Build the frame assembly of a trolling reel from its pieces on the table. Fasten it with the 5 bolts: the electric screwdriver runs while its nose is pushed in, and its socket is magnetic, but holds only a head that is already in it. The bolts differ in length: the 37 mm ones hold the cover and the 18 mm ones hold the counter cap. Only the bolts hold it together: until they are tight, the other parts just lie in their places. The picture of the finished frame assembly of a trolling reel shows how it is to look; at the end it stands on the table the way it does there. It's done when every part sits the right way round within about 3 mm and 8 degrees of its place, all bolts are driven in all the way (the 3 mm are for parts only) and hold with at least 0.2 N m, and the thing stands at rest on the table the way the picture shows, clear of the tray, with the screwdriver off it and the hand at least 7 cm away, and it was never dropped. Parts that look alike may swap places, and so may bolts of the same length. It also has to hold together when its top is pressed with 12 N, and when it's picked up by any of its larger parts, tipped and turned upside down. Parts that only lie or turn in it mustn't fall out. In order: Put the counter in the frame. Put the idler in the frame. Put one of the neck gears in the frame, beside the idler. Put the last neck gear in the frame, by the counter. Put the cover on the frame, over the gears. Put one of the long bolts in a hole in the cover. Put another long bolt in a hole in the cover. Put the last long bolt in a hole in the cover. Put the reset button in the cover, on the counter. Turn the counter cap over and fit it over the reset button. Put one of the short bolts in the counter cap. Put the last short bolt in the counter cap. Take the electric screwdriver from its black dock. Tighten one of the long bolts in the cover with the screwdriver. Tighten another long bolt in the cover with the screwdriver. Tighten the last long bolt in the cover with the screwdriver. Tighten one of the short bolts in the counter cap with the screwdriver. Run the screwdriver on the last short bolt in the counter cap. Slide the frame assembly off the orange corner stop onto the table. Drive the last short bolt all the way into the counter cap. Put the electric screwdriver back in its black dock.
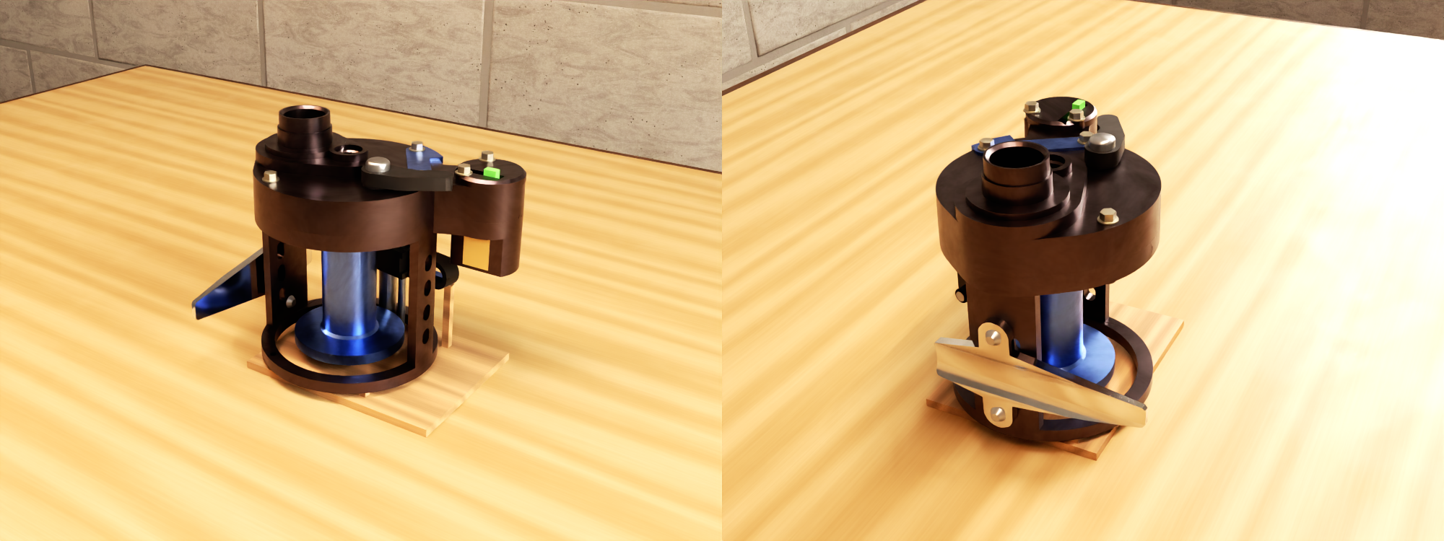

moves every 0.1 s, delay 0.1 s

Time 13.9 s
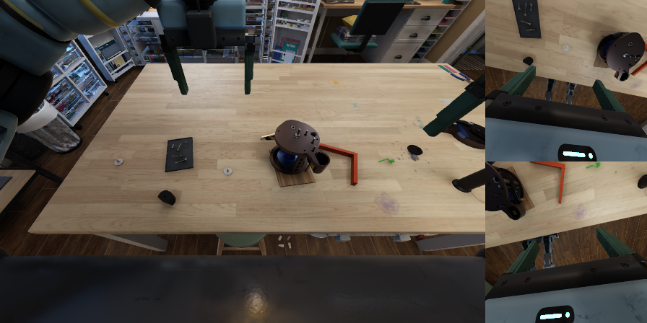C555 R595552296500600500600500499110e632499228 L487547319500600500600500500110e422526295 E500555

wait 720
E491496
E469487
E437474
E405460
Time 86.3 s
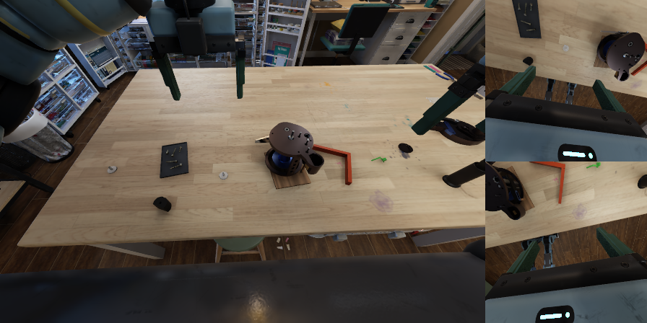C553 R587553306500600500599500510110e631500243 L477548316500600500599500511110e415527285 E494553

E378448
E361441
E356439
E365442
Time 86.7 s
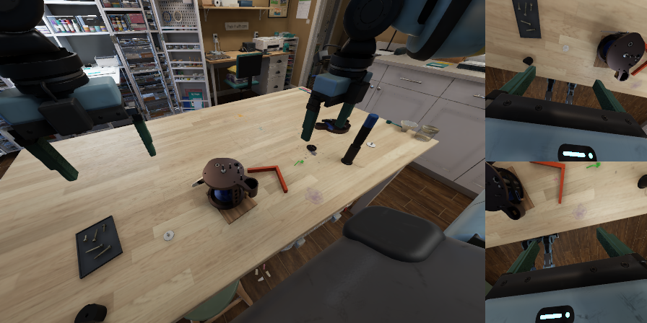C539 R531559339500600500578500562110e603505309 L433554288500600500578500563110e397533229 E461539

E385451
E415464
hold
hold
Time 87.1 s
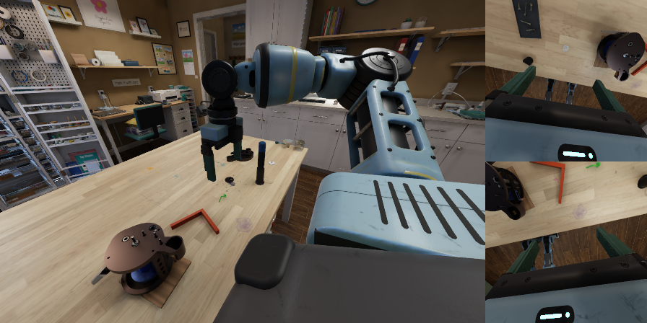C529 R482564341500600500546500589110e559510343 L413558255500600500545500589110e405537186 E437529

hold
hold
hold
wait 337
E508502
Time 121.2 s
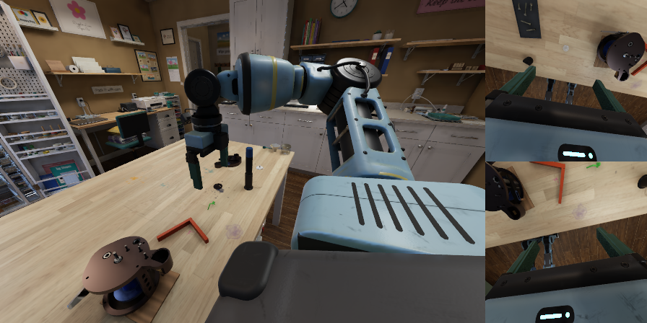C528 R479564341500600500544500590110e556510345 L412559253500600500543500590110e406537183 E436528

E528507
E555514
E584522
E611529
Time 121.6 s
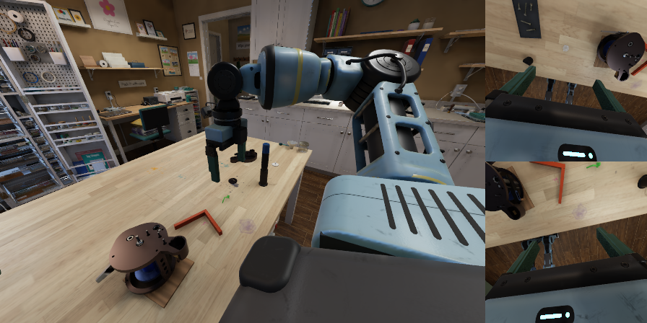C531 R502563343500600500560500580110e578509332 L419557269500600500559500580110e399536202 E447531

E634535
E651540
E662543
E667544
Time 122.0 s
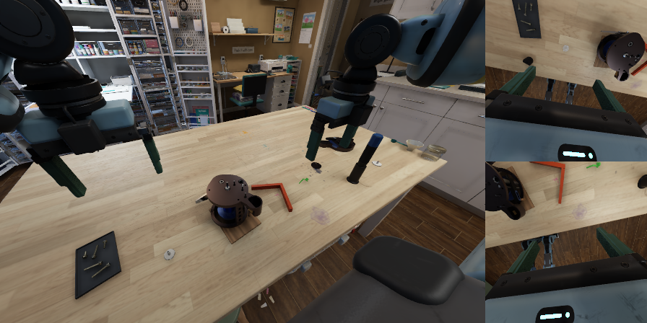C541 R570558319500600500596500529110e626505266 L460553308500600500595500530110e405532266 E482540

E665544
E657542
E642537
E621532
